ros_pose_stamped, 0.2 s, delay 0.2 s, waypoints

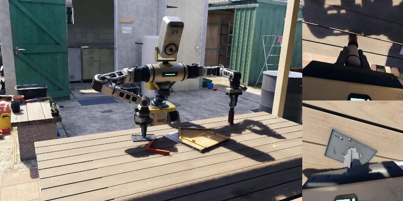R 283 -254 22, -1 0 -100, -46 89 0, 2. L 253 442 143, -1 0 -100, 0 -100 0, 32. Base. Camera 1786 -892 666, -88 40 -25, 41 91 3
right_pose: {position: {x: 0.2827, y: -0.2539, z: 0.0216}, orientation: {x: 0.235, y: -0.972, z: -0.001, w: 0.003}}
right_gripper: {position: 0.0017}
left_pose: {position: {x: 0.2533, y: 0.4415, z: 0.1429}, orientation: {x: -1.000, y: -0.001, z: 0.006, w: 0.001}}
left_gripper: {position: 0.0322}
base: {forward: 0.0000, left: 0.0000, turn_left: 0.000}

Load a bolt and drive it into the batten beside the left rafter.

right_pose: {position: {x: 0.2930, y: -0.2507, z: 0.0464}, orientation: {x: 0.084, y: -0.995, z: -0.001, w: 0.058}}
right_gripper: {position: 0.0000}
left_pose: {position: {x: 0.2521, y: 0.4413, z: 0.2049}, orientation: {x: -1.000, y: -0.001, z: 0.011, w: 0.001}}
left_gripper: {position: 0.0222}
